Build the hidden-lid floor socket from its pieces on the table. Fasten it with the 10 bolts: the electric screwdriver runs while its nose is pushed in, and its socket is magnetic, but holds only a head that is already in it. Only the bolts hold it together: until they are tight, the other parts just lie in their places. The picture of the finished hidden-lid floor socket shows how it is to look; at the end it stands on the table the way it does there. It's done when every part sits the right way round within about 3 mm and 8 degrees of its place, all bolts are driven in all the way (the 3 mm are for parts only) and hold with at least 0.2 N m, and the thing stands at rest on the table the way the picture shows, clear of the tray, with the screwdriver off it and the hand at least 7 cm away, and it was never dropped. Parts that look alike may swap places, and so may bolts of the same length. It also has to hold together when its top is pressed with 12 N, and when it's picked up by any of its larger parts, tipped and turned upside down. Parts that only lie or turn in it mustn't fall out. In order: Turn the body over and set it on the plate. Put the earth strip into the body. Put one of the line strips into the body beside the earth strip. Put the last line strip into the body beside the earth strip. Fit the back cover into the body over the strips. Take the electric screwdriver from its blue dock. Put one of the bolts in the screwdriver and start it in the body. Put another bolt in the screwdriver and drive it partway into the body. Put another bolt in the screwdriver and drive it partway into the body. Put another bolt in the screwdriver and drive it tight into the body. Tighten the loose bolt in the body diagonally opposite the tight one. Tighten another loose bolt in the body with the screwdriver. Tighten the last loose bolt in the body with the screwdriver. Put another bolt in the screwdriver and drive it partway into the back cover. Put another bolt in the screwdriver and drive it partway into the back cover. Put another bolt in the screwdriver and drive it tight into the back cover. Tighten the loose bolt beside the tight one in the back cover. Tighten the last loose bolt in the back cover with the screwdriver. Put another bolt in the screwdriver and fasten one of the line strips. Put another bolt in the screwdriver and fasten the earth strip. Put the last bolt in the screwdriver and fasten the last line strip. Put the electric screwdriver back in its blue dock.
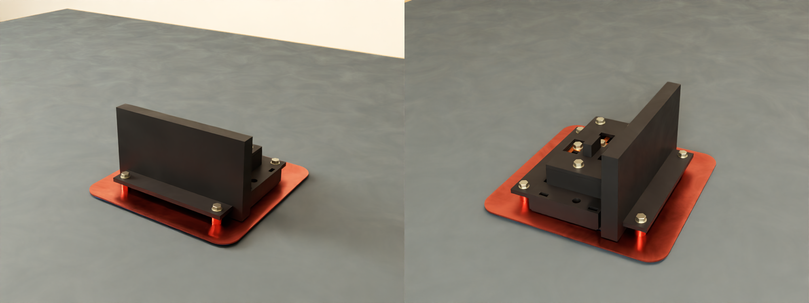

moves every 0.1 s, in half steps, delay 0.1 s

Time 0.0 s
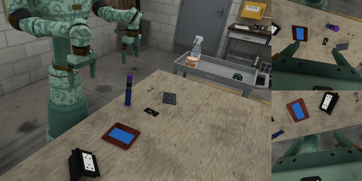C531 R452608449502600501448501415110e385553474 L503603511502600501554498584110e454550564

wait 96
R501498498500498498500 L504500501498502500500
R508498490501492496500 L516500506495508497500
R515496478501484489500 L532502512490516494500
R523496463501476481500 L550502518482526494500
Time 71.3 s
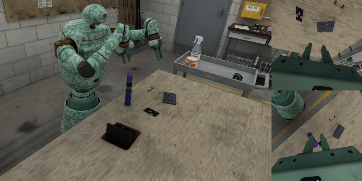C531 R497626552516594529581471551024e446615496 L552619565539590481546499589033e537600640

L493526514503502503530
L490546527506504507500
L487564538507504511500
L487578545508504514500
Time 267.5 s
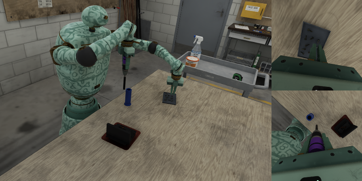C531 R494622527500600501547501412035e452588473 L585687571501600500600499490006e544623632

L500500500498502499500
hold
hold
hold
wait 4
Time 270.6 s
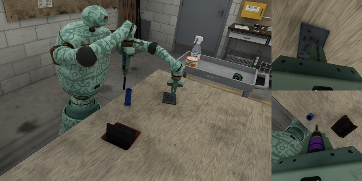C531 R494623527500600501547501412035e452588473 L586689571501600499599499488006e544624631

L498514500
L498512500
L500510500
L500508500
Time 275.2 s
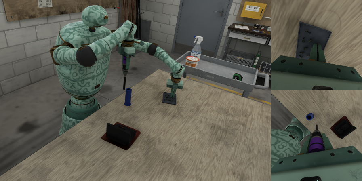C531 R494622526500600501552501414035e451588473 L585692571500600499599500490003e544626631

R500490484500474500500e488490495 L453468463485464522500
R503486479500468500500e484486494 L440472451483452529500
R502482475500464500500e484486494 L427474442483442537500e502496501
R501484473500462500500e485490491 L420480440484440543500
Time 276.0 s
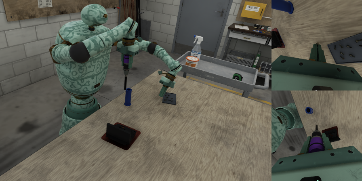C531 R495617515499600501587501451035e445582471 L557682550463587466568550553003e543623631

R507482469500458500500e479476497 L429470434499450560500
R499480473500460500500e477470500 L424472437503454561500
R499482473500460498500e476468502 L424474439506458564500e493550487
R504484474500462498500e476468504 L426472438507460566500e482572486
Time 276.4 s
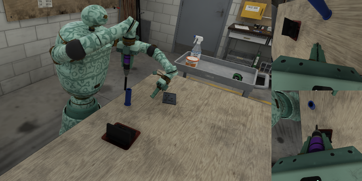C531 R496613508499600502598502481035e442579470 L540676536444566450518568571003e543628629

R502490477500464500500e482478503 L424474437509464568500e472584480
R501490481500470500500e488486501 L421470436512470569500e463584470
R500500484500476500500 L422472439515476573500e456586464
R501506487498482499500 L429472442515480575500e444584461
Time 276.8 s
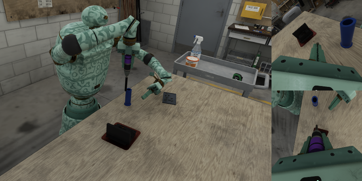C531 R497612502499600501600501505035e438575470 L522671522431539439466557575003e538644624

R500510492498486499500 L432470443515484575500e437580454
R497510497500492500500 L432470445516488570500e436568452
R498514500 L432474443515492564500e438556450
R500514502 L439478448512496553500e440544451
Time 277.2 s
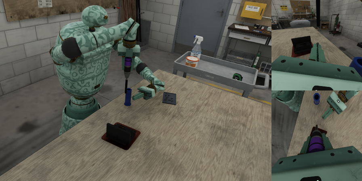C531 R498615501499600501599501514035e438577468 L507664510425507434436520574003e525660614

R500512502 L447484454508500537500
R500506502 L460490467505500521500
R499502502 L477494481
R499500502 L490498492
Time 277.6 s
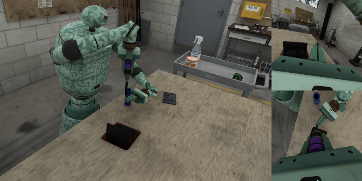C531 R498618501499600501599501514035e438579468 L497660501426492434433500575003e516666605

L495498497
L495498497
R498498500
hold
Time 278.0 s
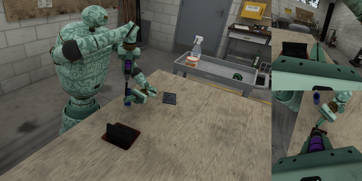C531 R498618501499600501599501514035e438580467 L496660500426492434433500575003e515666604

L498498500
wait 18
R498498499
R499498496
R498500492
R497502488
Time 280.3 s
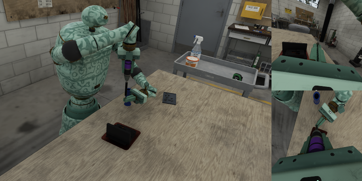C531 R498618500499600501599501514035e438580467 L496660500426492433433500574003e515666604

R497502488
R498502492
R499502496
R500504498
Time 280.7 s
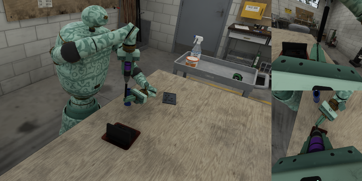C531 R498620498499600501599501514035e437581466 L496660499426492433433500574003e515666604

R498504500
R499504502
L498498500501500498500
R500500502 L500496500507500494500
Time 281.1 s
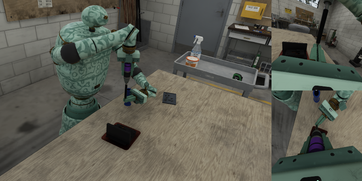C531 R498621497499600501599501514035e437582466 L496660500426492433433500574003e515666604

L500496502511500487500
L501496504516500481500
L503496505519500479500
L503496505519500479500
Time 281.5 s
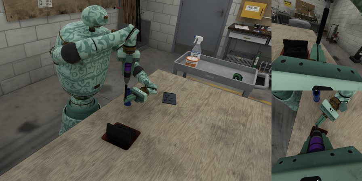C531 R498621498498600501599502514035e437582466 L496661500426505433433500574003e519663606

L503496503514500482500
L500496502506500492500
hold
hold
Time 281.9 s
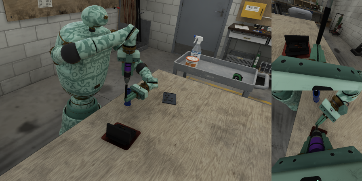C531 R498621498499600501599501514035e437582466 L497661500428522435433500574003e525657606

hold
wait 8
R499500502500504500500
R499498502500518500500
R499498502500534500500
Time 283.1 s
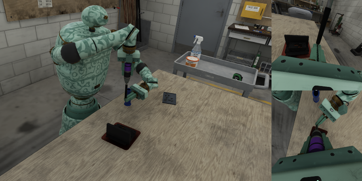C531 R498621498499600501599501511035e437582466 L497661500427521435433500574003e525657606

R498498500500550500500
R498498500500562500500
R498496500500570500500
R499496502500576500500
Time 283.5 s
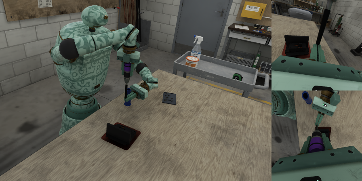C531 R497621498499600501596501471035e436578467 L497660500427521435433500574002e525657606

R499496502500578500500
R498496500500576500500
R498496500500568500500
R500496500500552500500
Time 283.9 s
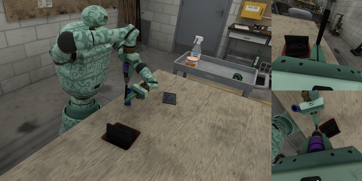C531 R497621499500600502564502424035e433572469 L497660500427521435433500574003e525657606

R500498502500524500500
R500500502500506500500
hold
R498498500
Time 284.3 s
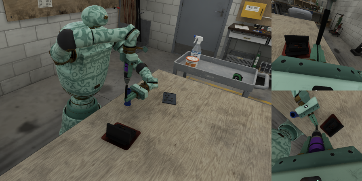C531 R497621500500600502550502414035e433570471 L497661500427521435433500574002e525657607

hold
hold
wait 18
L500500500500500500515
hold
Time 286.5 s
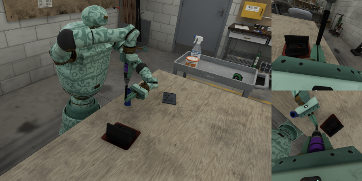C531 R497621500500600502551502414035e433570470 L497660500427521435433500574002e525657606

hold
L499498502
R499494502 L499498504
R499492502 L504498507
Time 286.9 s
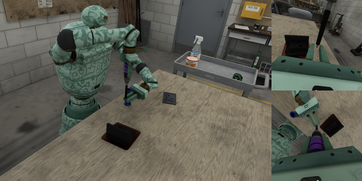C531 R497621500500600502551502414035e433570470 L497660500427521435433500574017e525657606

R500488500 L514496515501500498500
R501486498500496500500 L527496526503500495500
R503488495500490500500 L542500535506500490500
R506492490500482500500 L555510546511502485500
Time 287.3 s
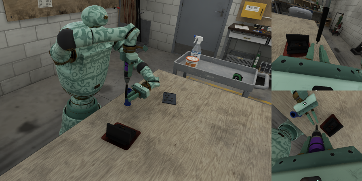C531 R497620499500600502552502414035e433569471 L501660503428523435433500574017e527656609

R510500481498470500500 L565518553515504478500
R511512472498460500500 L570526556517504471500e531466531
R514522465500452498500 L578530561520504466491
R515530463501446498500 L582530563524504465500
